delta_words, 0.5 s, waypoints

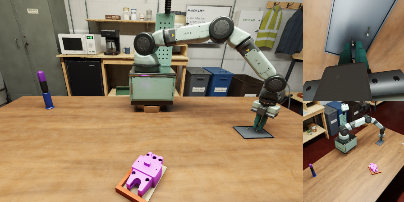R 538 399 622, 1 100 0, -58 0 81, 11. Camera 1187, 1 41 91, 100 -3 0

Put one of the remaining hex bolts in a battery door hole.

R right 5 down 8 away 5 tipaway 0 open 1
